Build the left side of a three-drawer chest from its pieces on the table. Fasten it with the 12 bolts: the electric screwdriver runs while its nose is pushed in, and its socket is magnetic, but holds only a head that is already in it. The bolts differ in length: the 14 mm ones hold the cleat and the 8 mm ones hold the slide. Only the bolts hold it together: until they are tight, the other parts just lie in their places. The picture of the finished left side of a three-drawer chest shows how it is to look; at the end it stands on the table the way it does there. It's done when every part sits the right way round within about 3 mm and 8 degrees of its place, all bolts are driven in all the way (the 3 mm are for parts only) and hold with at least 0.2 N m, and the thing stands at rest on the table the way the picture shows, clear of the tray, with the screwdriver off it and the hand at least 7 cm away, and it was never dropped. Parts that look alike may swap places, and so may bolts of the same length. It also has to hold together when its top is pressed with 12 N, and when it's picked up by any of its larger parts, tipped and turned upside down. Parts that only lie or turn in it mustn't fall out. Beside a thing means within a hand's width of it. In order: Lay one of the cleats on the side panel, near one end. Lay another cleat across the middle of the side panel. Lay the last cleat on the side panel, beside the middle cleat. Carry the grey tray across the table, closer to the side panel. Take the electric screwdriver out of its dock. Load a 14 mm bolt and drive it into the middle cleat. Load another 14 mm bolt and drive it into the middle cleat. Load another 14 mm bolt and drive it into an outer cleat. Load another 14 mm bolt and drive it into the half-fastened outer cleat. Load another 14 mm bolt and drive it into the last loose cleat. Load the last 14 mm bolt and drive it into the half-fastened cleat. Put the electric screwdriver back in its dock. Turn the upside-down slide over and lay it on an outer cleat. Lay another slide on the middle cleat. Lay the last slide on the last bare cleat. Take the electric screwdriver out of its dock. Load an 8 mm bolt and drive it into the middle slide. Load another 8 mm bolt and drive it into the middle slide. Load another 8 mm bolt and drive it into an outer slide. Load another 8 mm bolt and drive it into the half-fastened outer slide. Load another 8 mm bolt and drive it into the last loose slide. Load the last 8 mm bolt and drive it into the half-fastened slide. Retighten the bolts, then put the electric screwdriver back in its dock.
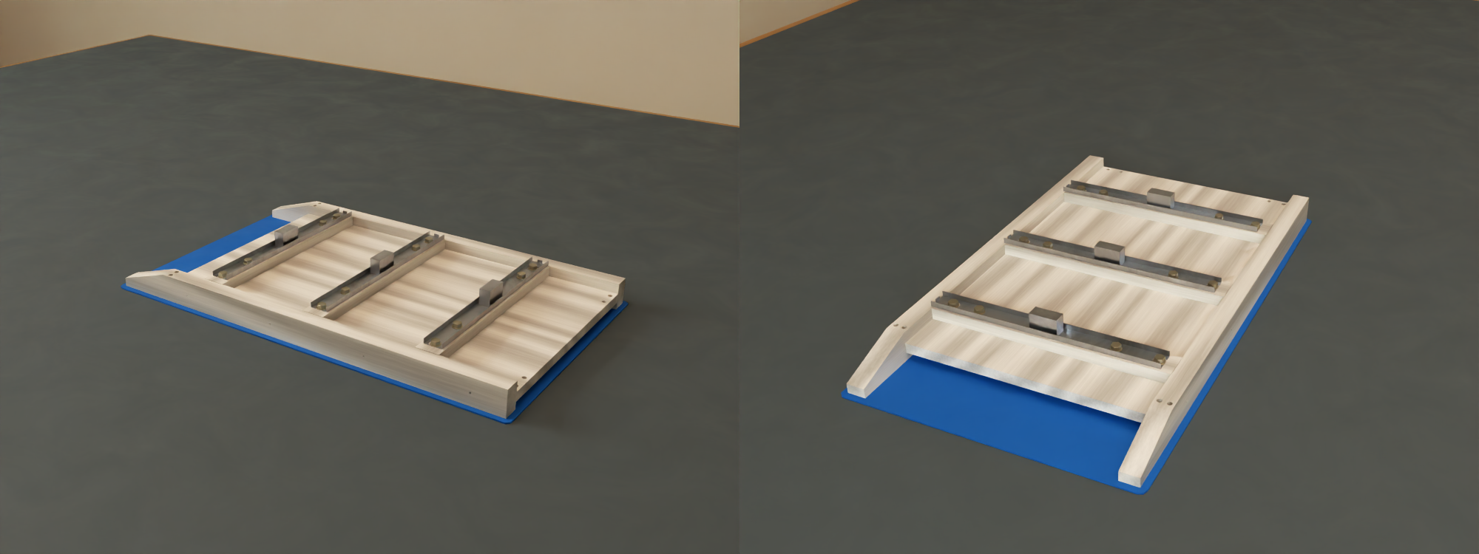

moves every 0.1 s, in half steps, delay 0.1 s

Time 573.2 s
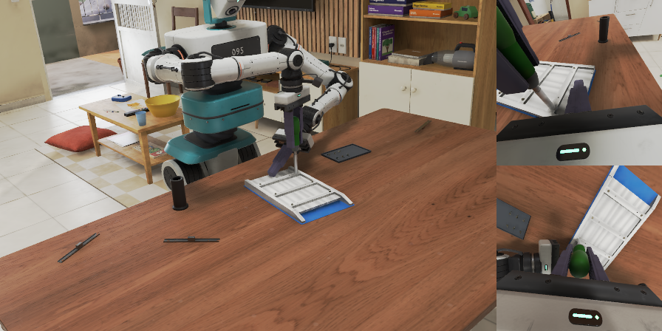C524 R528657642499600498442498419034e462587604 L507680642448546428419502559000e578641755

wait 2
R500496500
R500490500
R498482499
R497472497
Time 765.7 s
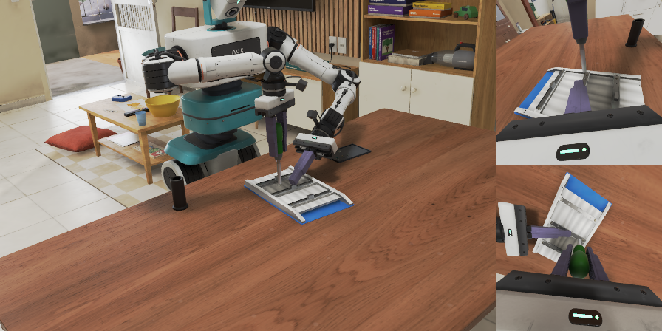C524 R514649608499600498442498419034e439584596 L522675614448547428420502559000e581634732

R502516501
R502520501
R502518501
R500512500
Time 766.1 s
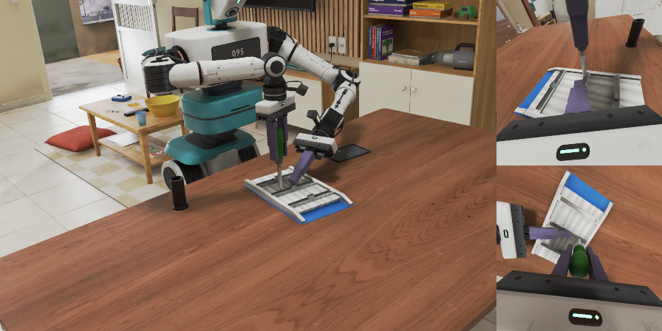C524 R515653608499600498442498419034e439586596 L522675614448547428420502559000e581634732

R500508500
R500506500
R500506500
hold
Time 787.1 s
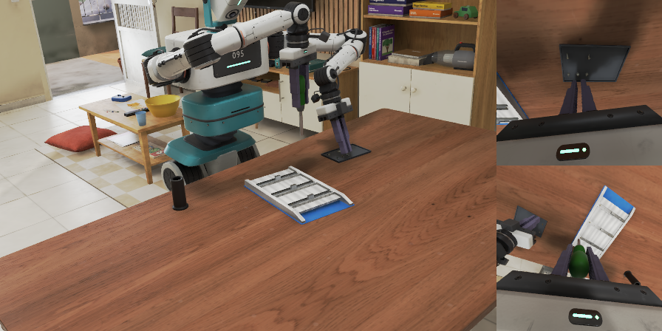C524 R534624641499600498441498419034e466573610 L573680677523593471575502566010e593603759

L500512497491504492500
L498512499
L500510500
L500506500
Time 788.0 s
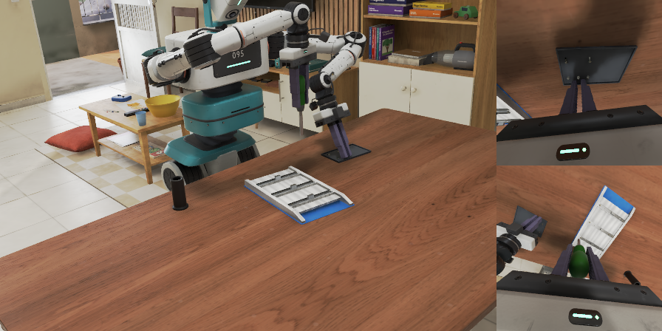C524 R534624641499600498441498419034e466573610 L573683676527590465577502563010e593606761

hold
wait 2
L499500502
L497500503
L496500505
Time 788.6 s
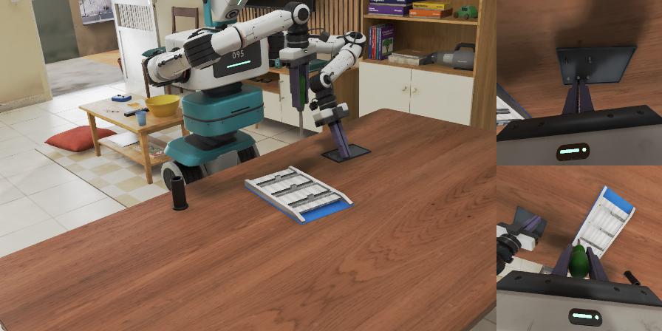C524 R534624641499600498441498419034e466573610 L572683677527590464577502563004e593606761

L494500508
L492500509
L492500509e502494501
Re496496502 L495500506
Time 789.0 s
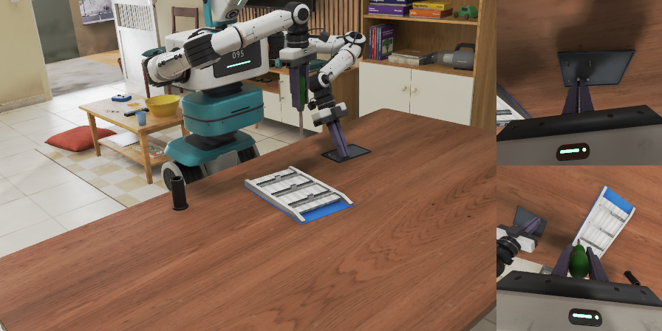C524 R534624641499600498441498419034e466573610 L571683678527590465577502563004e592606762

L497500503505500504500
L499502502509500508500
L500504500512500510500
L500502500517500514500
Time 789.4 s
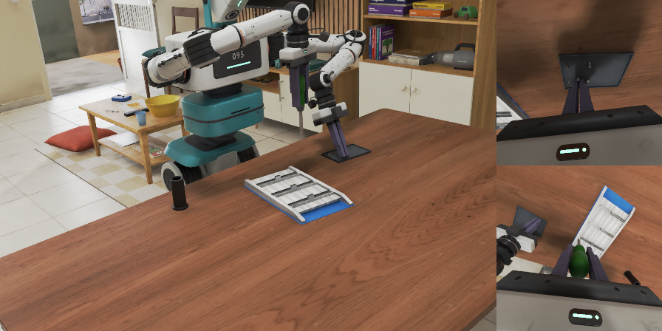C524 R534624641499600498442498419034e466572611 L571684679524592469577502563004e593604761

L500502500518500515500
L498502499520500517500
L498502499520500517500
L498502499520500517500
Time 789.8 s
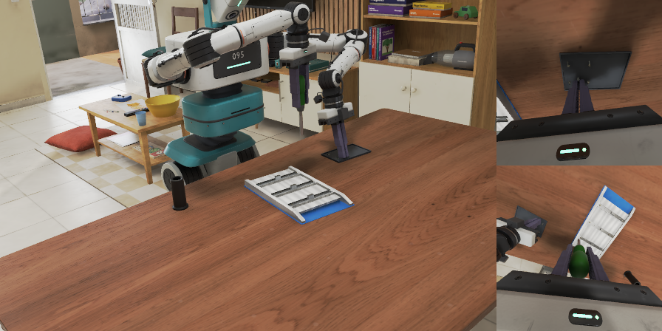C524 R534624641499600498441498419034e466572611 L571684679514597481577502564004e593602756

L500500500518500515500
L500498500515500513500
L500500500511500509500
L499502502508500506500
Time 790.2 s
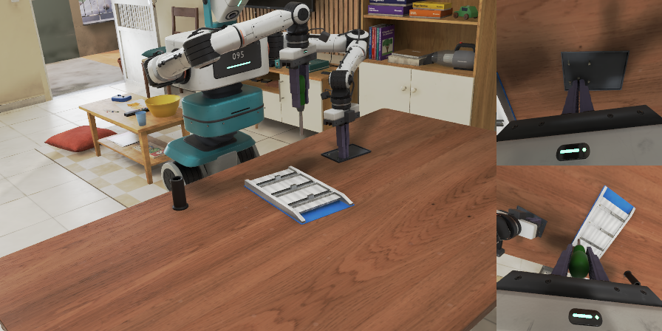C524 R534624641499600498441498419034e466572611 L571684679502600496577502564004e594602750

hold
L500500503
L500502503
L499504502
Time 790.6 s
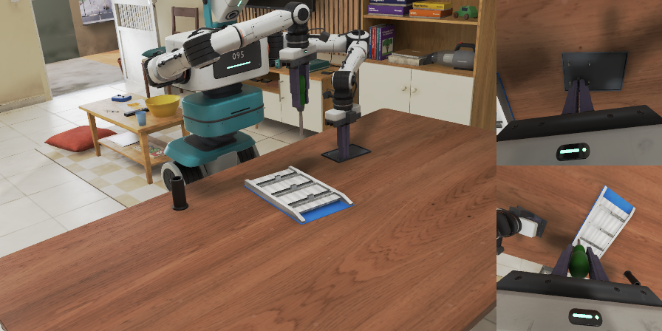C524 R534624641499600498442498419034e466573611 L570684679499600498577502564004e594602748

hold
hold
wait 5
L500500500500500500497
hold
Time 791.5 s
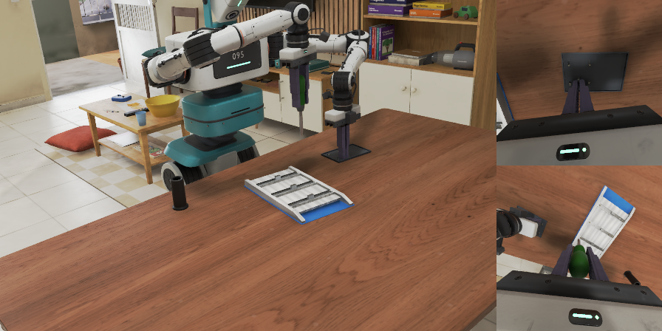C524 R534624641499600498441498419034e466573611 L570685679500600498577502564004e594602748

hold
L500500500500500500508
L500500500500500500508
hold
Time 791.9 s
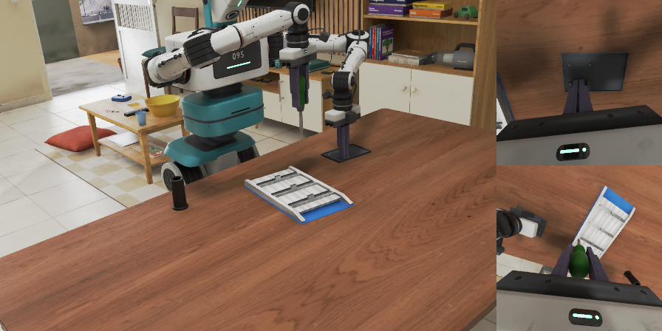C524 R534624641499600498441498419034e466573611 L570685679499600498577502564002e594602748

hold
hold
hold
L500500500500500500508
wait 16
R502498501 L500496500500500500490
R508496506 L500488500
R517496514 L500472500499500502500
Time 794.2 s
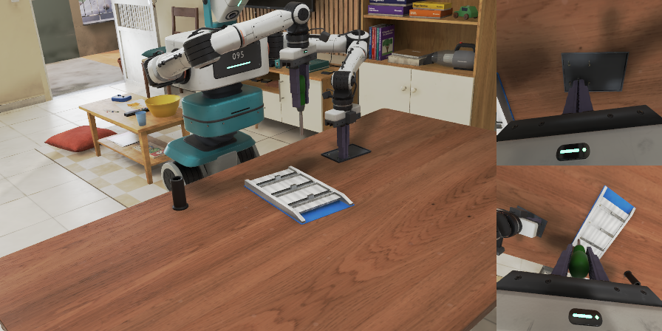C524 R534624641499600498441498419034e466573611 L570684679499600498577502564002e594602748

R528496523 L498452499499498502500
R535502529 L494444495495488506500
R539514532500500497500 L488454490484470516500e499484538
R534526528 L483468483478458523500
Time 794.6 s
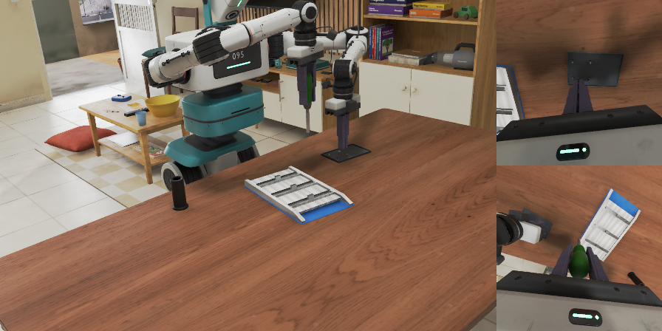C524 R541625646499600498441498419034e472572615 L569674678496600494572507569002e594599751

R522536521 L483480480477454528500
R511536512500500500500 L483488480477454531500
R505526504 L481490482479456532500
R500514503 L480490483482456534500
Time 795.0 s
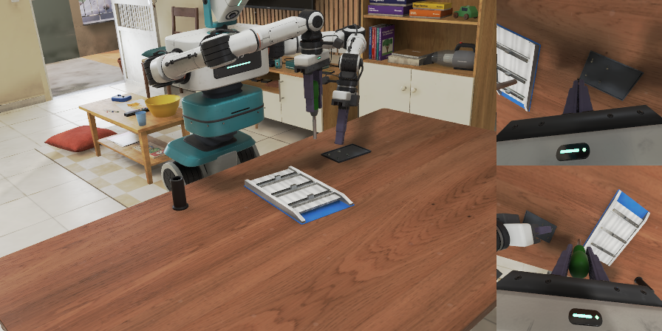C524 R545632650499600498441498419034e476575618 L565670674481594473540532586002e593600763

L480490483484458538500
R500500500 L481488482485460540500
L481486482487460541500
L481486482488462542500
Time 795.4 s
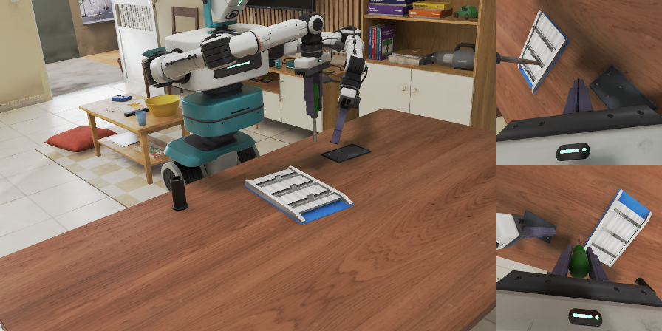C524 R545634650500600498441498419034e476576618 L561668670467582454499548588002e590602773

L483486483490464546500
L484484484492466548500
L482484485493468549500
L482484485494470552500
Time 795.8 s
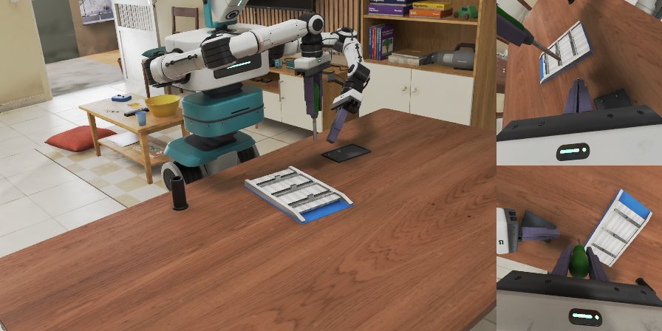C524 R545634650500600498441498419034e477577618 L557664667455565439459546579002e588604780

L484484484494474552500
L486482486495478553500
L483482486498480556500
L478486479498482553500
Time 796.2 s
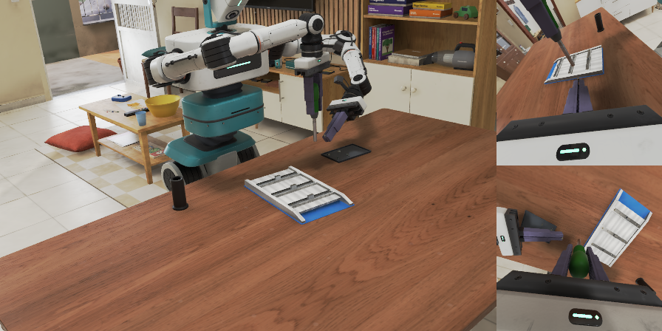C524 R545634650500600498441498419034e477577618 L554661664446542427430525567002e586607782

L471498469499486546500
L467510462499492533500e499554473
L466518459499496520500
L472520464e495550475
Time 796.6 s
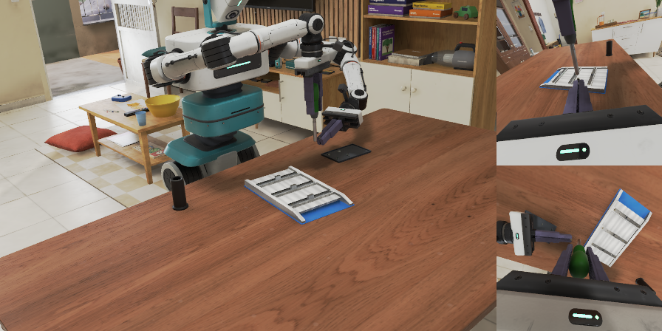C524 R545634650500600498441498419034e477576618 L548661658443526422420504560002e586616778

R500498500 L481514476
L490510487
L497504495500500500500
hold
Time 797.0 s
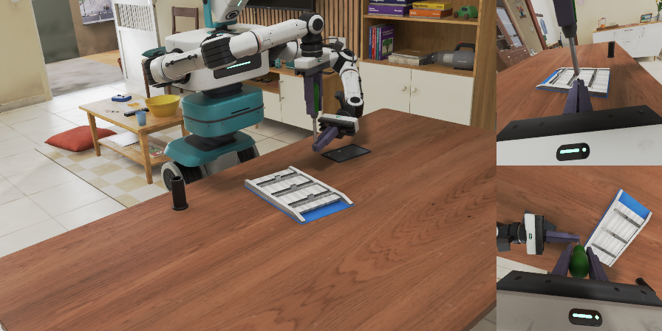C524 R545634650500600498441498419034e477576618 L544664652442524422420501560002e585623774

hold
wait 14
R500502500
R500508500
R498512499
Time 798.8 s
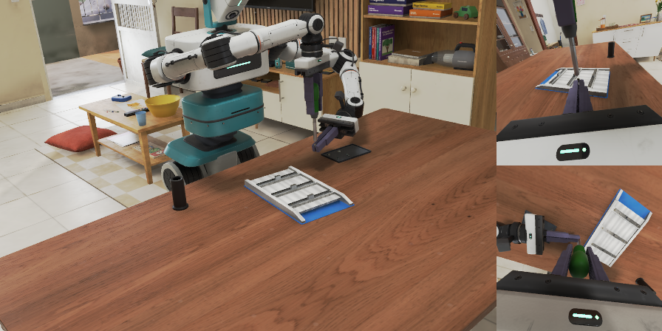C524 R545634650500600498441498419034e477577618 L544664652442524422420501560002e585623774

R497512500
R497510500
hold
R501502498
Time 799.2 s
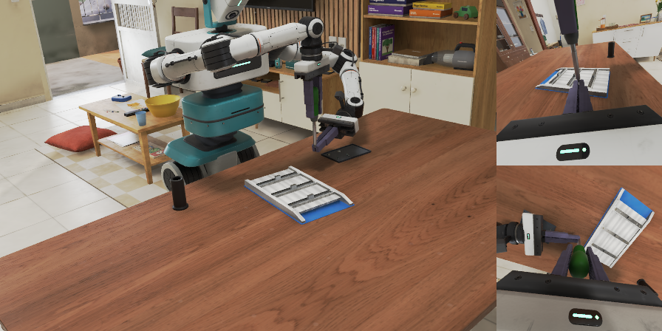C524 R545637650500600498441498419034e476578617 L544665652442524422420501560002e585623774

R503502497
R504502498 L499498502499500502500
R502502501
hold
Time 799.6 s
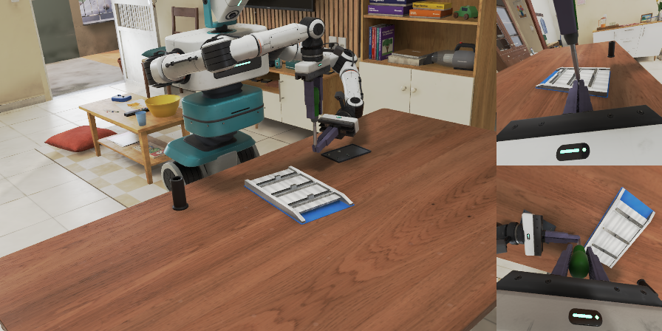C524 R545637650499600499442499419034e477578617 L544665652443524422419501559002e585624774

R500500503
R499500502 L498496499
R496502502
R497502500
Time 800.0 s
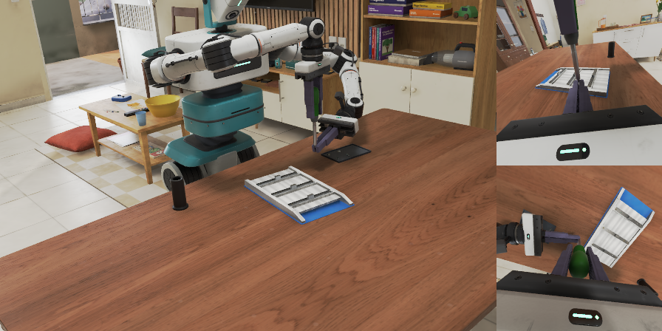C524 R545637650499600498441498419034e477578618 L544665652442524422420501559002e585624774

R498502499
R500502497
R501502496
R503502497
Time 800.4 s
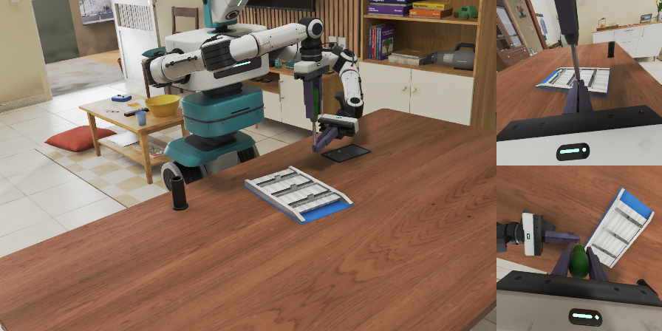C524 R545637650500600498441498419034e476578617 L544665652442524422420501560002e585624774

R504502498
R502502501
R500504503
R499508502
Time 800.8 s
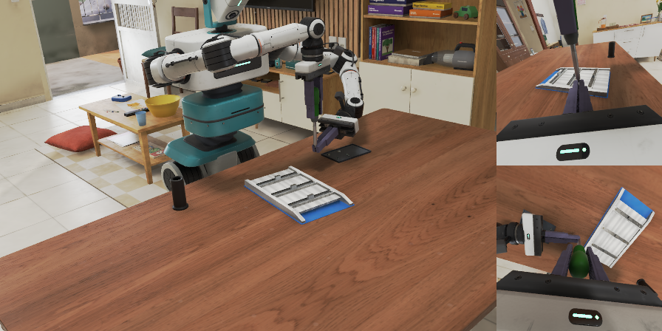C524 R545637650499600499441498419034e477578618 L544665652442524422420501559002e585624774

R499512502
R500512500
hold
hold
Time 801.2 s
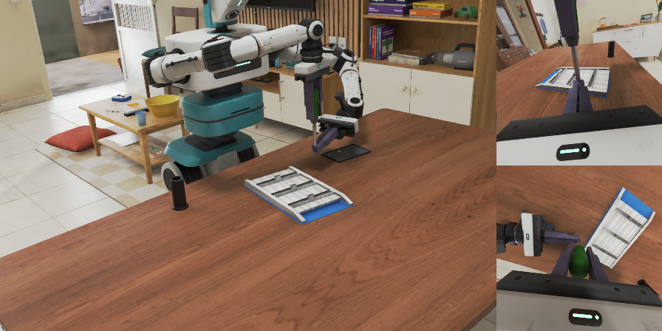C524 R545638650499600498441498419034e477579617 L544665652442524422420501559002e585624774

hold
R500500500
R502494501
R502494501
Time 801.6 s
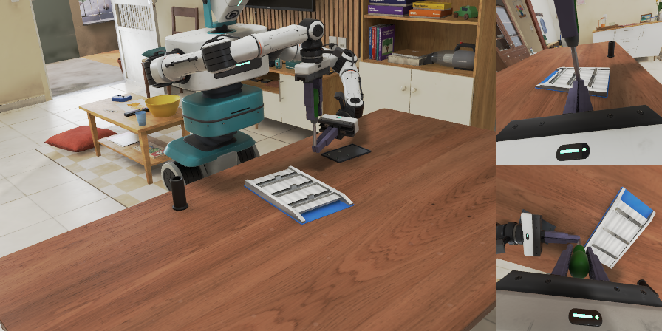C524 R545638650499600498442498419034e477579617 L544665652442524422420501560002e585624774

hold
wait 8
L500500500500500500514
L500500500500500500509
R500498500
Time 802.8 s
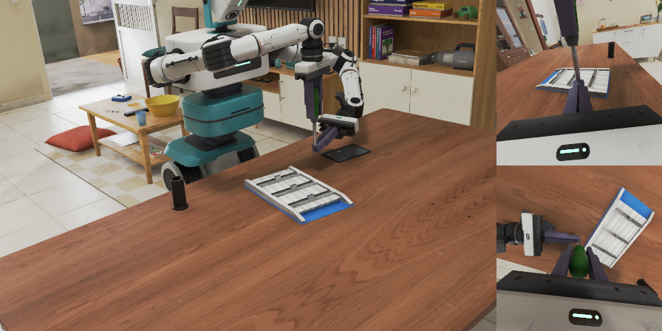C524 R545637650499600498441498419034e477578618 L544665652442523422420501560002e585624774

hold
hold
R500498500
R500496500
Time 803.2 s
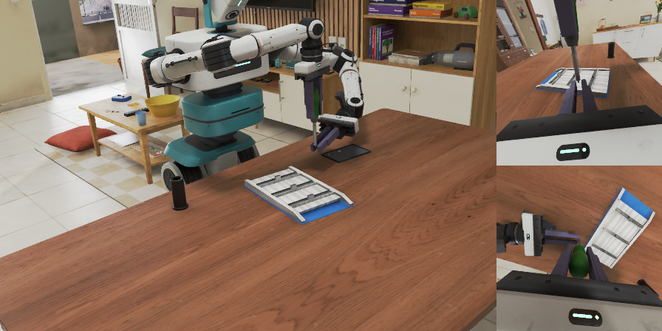C524 R545637650500600498441498419034e477578617 L544664652442523422420501560011e585624774

R500486500
R500478500
R500476500
R500478500
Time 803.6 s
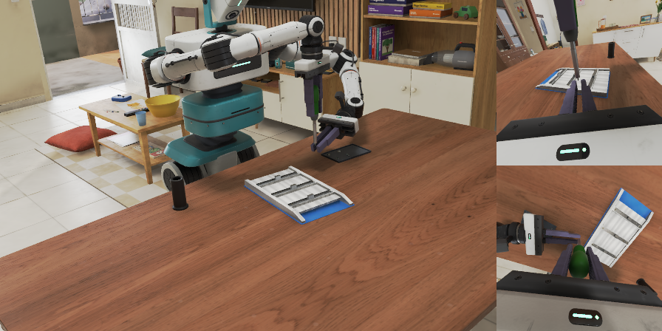C524 R545635650499600498441498419034e477577618 L544664652442523422420501560011e585624774

R499486502
R499494502
hold
hold
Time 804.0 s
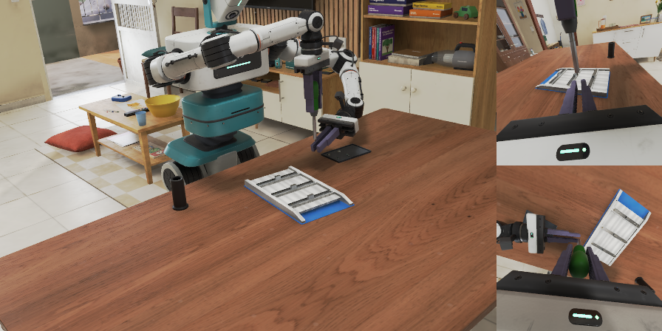C524 R545632650500600498441498419034e477576618 L544665652442523422420501560011e585624774

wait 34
R498502493 L502498507
R494506482 L507496511501500498503
R488512464 L494498495507500495500e501500498
R482516446 L477504471512500492497
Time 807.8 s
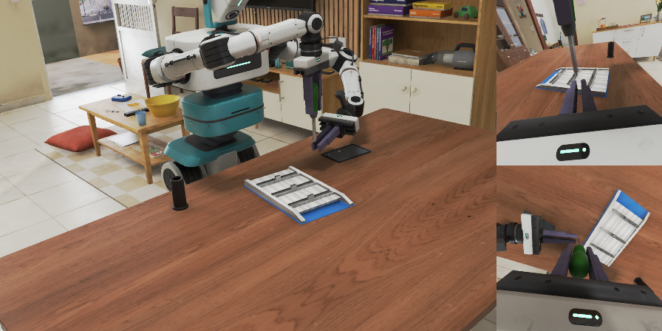C524 R544633648500600498441498419034e476576617 L544664653443525422420501559011e585623775

R475524430 L461508450515500489500
R471530419 L454510436517500486486
R471532416 L450510432517500486500
R471530419 L451510436516498487500
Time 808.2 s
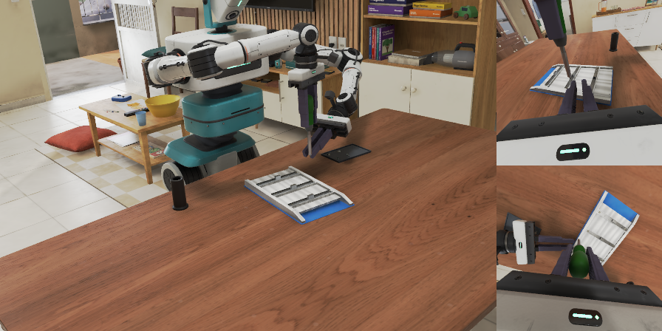C524 R539638634500600498442498419034e467580609 L537666643445537425420501560014e589621763

R477534440 L463520454513498490500
R486538460 L477530468508500494500
R494532482 L487538479504500498500
R499522494 L490544487
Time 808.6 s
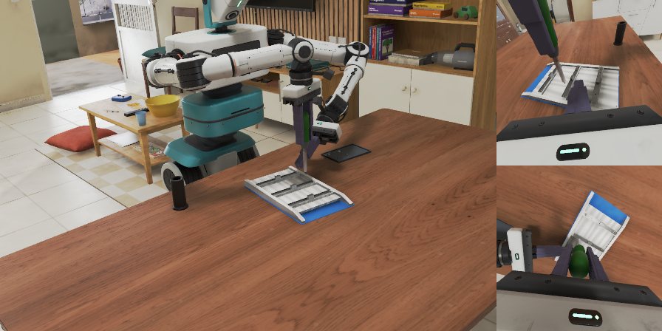C524 R534647620499600498442498419034e460586603 L528671631448547429420502560000e592612744

R498510499 L492538491
L495526493
L498512496
hold
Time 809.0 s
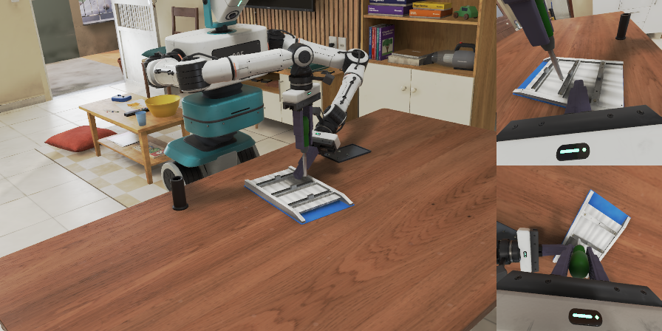C524 R534650619499600498442498419034e459587603 L526678629448548429420501560000e591618740

hold
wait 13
L500502500
L500506500
L500510500
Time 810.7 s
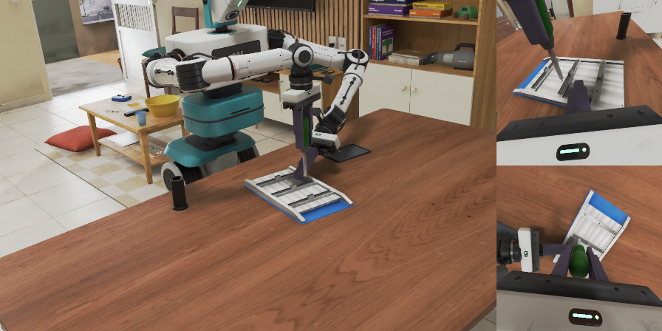C524 R534650619499600498441498419034e459587603 L527678629448548429420501560000e590618740

L500510500
L497506500
L497504500
L499506502
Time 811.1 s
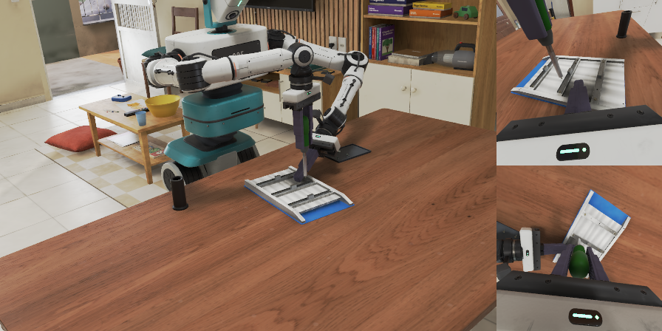C524 R534650620499600498441498419034e459587603 L526680629448548429420501560000e590620740

hold
hold
hold
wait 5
Le494524511
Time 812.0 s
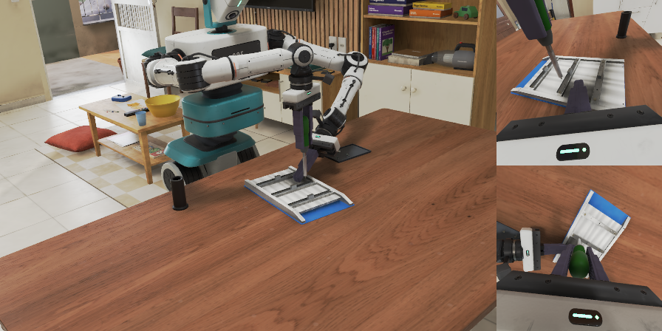C524 R534650620499600498441498419034e459587603 L526680629448547429420502560000e590621740

Re502492501
L502506501
hold
R500500500
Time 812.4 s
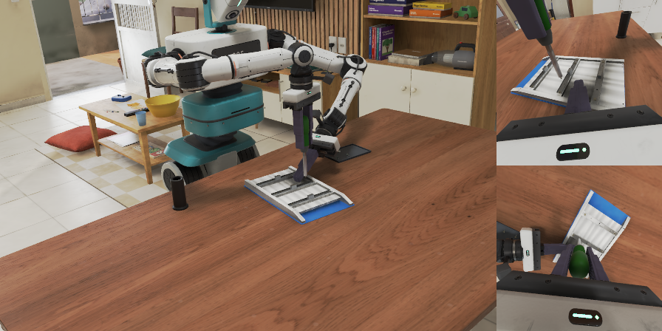C524 R534649620499600498441498419034e459586603 L526680629448547429420501560000e589623741

R500502500
R500508500
R500514500 L502508501
R500518500
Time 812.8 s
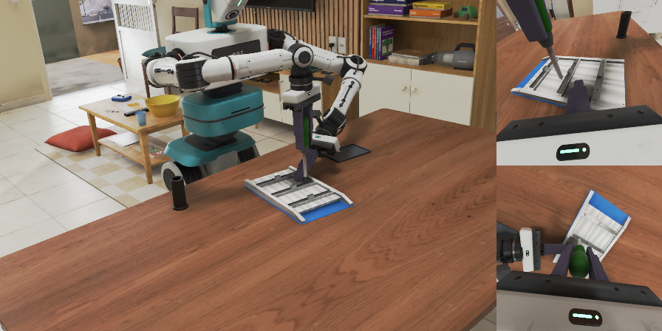C524 R534651620500600498441498419034e459587603 L526680629448547429420502560000e589624741

R498516499
R500512497
R501508498
R502508501
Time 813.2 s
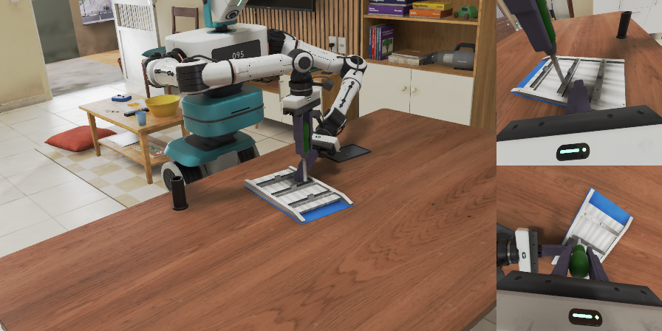C524 R534654619500600498441498419034e459589603 L526680629448547429420502560000e589624742

R502506501
hold
hold
hold
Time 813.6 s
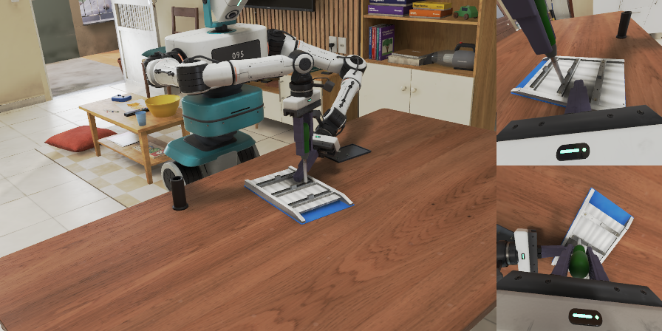C524 R534655619499600498441498419034e459589603 L526680629448547429420502560000e589624742

L502510501
hold
L500508503
hold
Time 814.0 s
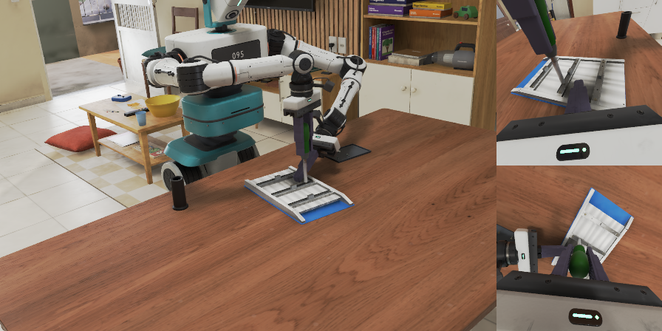C524 R534655619499600498441498419034e459589603 L526680629448547429420502560000e589624742

L502510501
hold
L502508501
hold
R500504500
R500502500
R498500499
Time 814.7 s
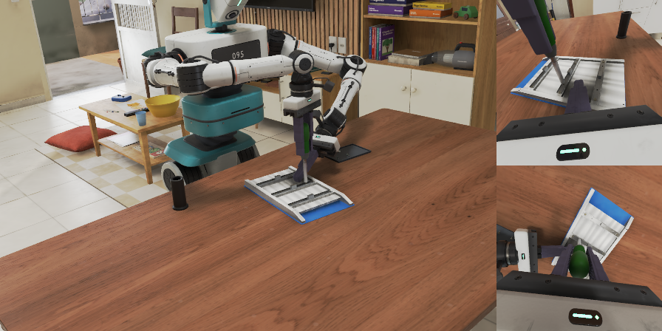C524 R534655619499600498441498419034e459589603 L526680629448547429420502560000e589624742

R500500497
R501500498
R502500501
R502500504
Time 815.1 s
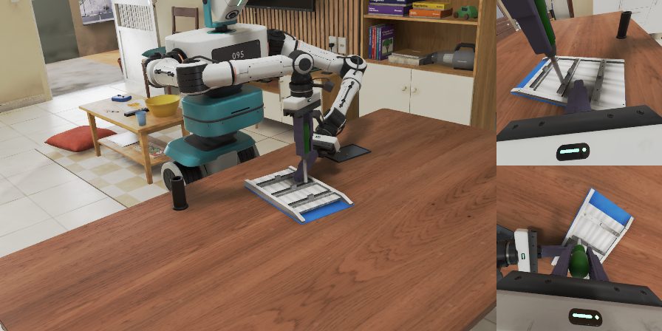C524 R534655619499600498441498419034e459589603 L526680629448547429420502560000e589624742

hold
R499500504
R496500502
R494500498
